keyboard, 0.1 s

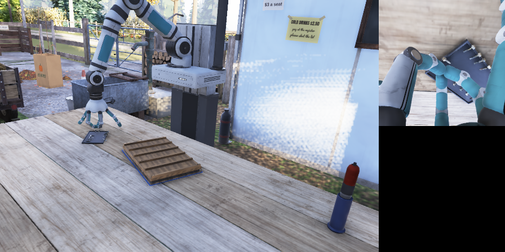R -436 505 1296, 0 100 0, -2 0 -100, 1, tips 0 -5 132, 102 -33 138, 7 7 133, -7 9 134, -105 -34 137. Base. Camera 1293, 2 34 94, 100 -5 0

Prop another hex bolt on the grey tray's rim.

> d5 f2 w1 x1
